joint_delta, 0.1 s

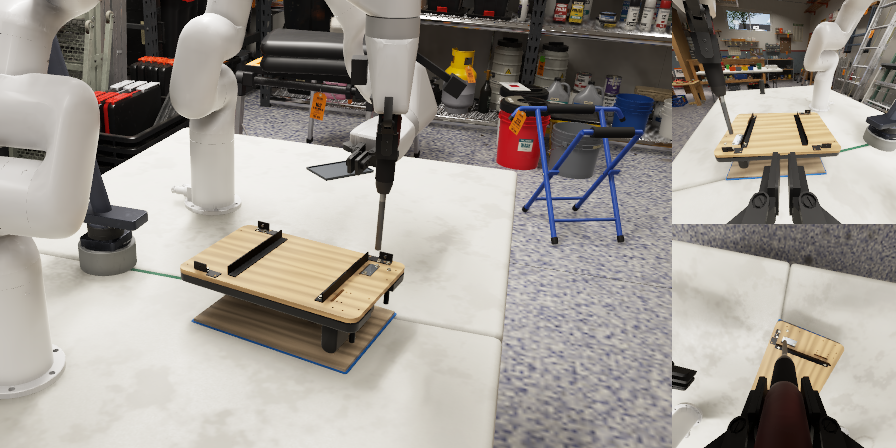R joints -83 -29 100 91 29 82 5, 500 -20 310, 3 2 -100, 17 -98 -1, 34. L joints -1 14 -11 129 64 98 -148, 419 172 203, -25 -95 -18, -97 26 0, 8. Camera 670 -1010 610, -22 89 -40, 96 26 5

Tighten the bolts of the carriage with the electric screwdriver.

R494502514510499485456466 L500501500499500500500501
